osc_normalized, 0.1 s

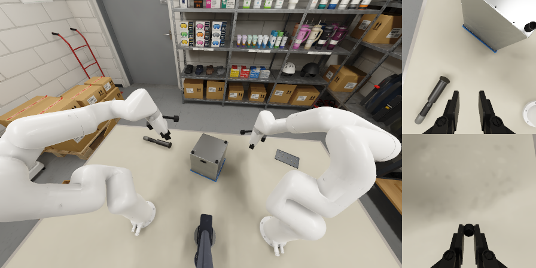R 546 -286 825, 0 0 -100, 91 -42 0, 15. L 416 261 1010, 8 -24 -97, -95 -32 0, 30. Camera -81 9 1568, 68 8 -73, 11 -99 0

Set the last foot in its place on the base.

[0.000, 0.000, 0.012, 0.000, 0.000, 0.000, 0.80, 0.000, 0.000, 0.000, 0.000, 0.000, 0.000, 0.33]
